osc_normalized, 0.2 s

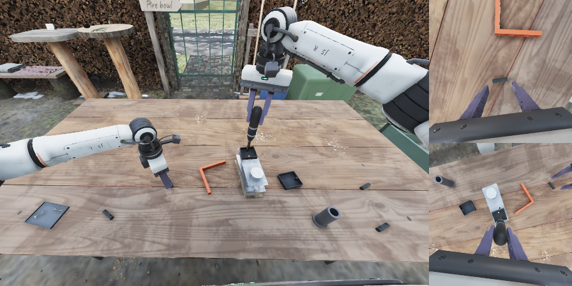R 558 -168 273, 0 0 -100, 42 91 0, 33. L 470 183 52, 0 0 -100, -87 -49 0, 66. Base. Head -3 46. Camera 150 -4 584, 69 -4 -72, -5 -100 0

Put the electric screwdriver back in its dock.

[0.000, 0.001, 0.016, 0.000, 0.000, 0.000, 0.64, 0.000, 0.000, 0.000, 0.000, 0.000, 0.000, -0.04, 0.000, 0.000, 0.000, 0.000, 0.000]
